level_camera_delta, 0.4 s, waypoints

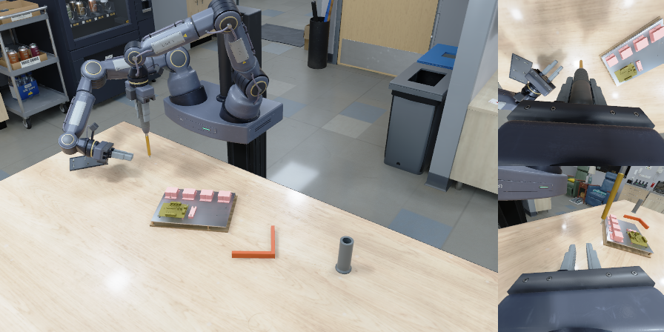R -468 916 1486, 96 27 -1, 7 -29 -96, 20. L -379 724 1440, -2 100 0, 68 1 -73, 31. Base. Camera 1007, -1 54 84, 100 2 0

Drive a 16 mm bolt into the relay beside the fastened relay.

R430508541453474548492 L557528447500500500469 B500500500
